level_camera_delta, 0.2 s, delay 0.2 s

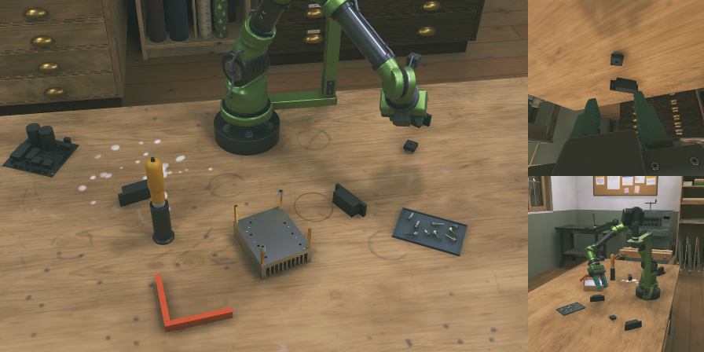R 327 902 1225, 28 79 54, -95 15 27, 43. Camera 1070, 0 66 75, 100 0 0

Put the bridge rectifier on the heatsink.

R516562534533512496500
